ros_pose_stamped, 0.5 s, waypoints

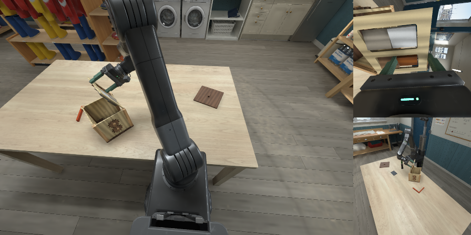R 410 437 294, -50 78 -37, -26 27 93, 83. Base. Camera -95 6 742, 59 4 -81, 7 -100 0
pose: {position: {x: 0.4099, y: 0.4375, z: 0.2938}, orientation: {x: 0.263, y: -0.784, z: -0.546, w: 0.136}}
gripper: {position: 0.0826}
base: {forward: 0.0000, left: 0.0000, turn_left: 0.000}

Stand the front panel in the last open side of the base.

pose: {position: {x: 0.4386, y: 0.4092, z: 0.2954}, orientation: {x: 0.209, y: -0.692, z: -0.662, w: 0.198}}
gripper: {position: 0.0666}
base: {forward: -0.0001, left: -0.0001, turn_left: 0.000}
